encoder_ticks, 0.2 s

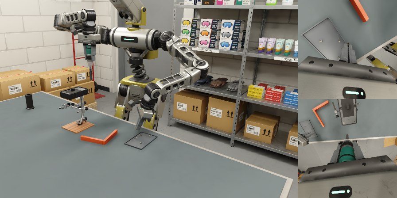R joints 108 23 -87 97 -72 98 -104, 406 -51 359, 1 -1 -100, 0 -100 1, 34. L joints 47 58 -67 93 -95 65 -20, 437 257 54, 4 -34 -94, -74 -65 20, 2. Torso joints 438. Base. Camera 1419 835 595, -83 -44 -33, -47 88 2
3280,2311,1062,3157,1224,3167,866,34,2588,2705,1288,3102,963,2788,1824,2,438,0,0,2048

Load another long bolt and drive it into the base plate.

3274,2228,1046,3124,1218,3134,909,0,2517,2734,1345,3131,1129,2704,1616,0,439,0,0,2048
